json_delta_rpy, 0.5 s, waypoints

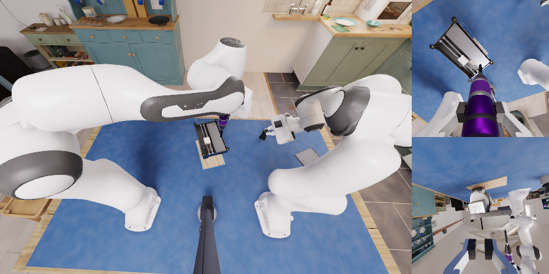R 436 -347 191, -1 90 -44, -99 6 14, 12. L 335 -57 438, 0 -2 -100, -42 -91 2, 37. Camera -89 3 901, 55 2 -83, 4 -100 0

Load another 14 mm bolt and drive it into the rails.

{"right": {"position": {"x": -24.9, "y": -117.6, "z": -35.8}, "rotation": {"roll": -19.6, "pitch": 4.0, "yaw": -10.0}}, "left": {"position": {"x": -57.6, "y": 54.8, "z": -50.0}, "rotation": {"roll": 0.5, "pitch": 0.1, "yaw": 0.0}, "grip": 0.00}}
